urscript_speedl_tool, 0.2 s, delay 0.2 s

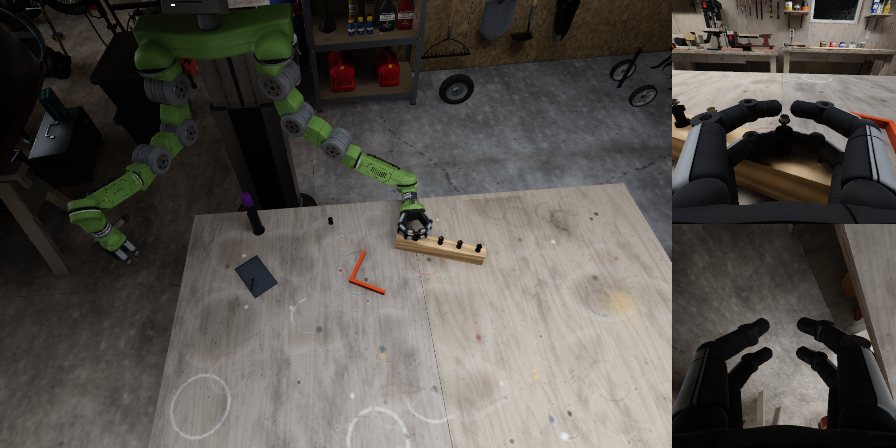R -798 1149 729, -1 100 0, 88 1 -47, 28, tips 18 -22 147, 18 22 147, -18 22 147, -18 -22 147. L 205 1196 795, 4 0 -100, -100 0 -4, 7, tips 18 13 130, 18 -10 130, -18 -12 130, -18 13 130. Base. Camera 1286, -5 81 58, 100 7 0

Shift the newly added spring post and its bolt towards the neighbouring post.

speedl(in_tool([0.000, 0.000, 0.000, 0.00, 0.00, 0.00]), a=5) # right
rq_move(198) # right
set_thumb([0.000, 0.000, 0.000]) # right
set_index([0.000, 0.000, 0.000]) # right
set_middle([0.000, 0.000, 0.000]) # right
set_ring([0.000, 0.000, 0.000]) # right
speedl(in_tool([0.033, -0.002, 0.000, 0.00, 0.00, 0.00]), a=5) # left
rq_move(244) # left
set_thumb([0.000, 0.000, 0.000]) # left
set_index([0.000, 0.000, 0.000]) # left
set_middle([0.000, 0.000, 0.000]) # left
set_ring([0.000, 0.000, 0.000]) # left
set_base([0.000, 0.000, 0.00])
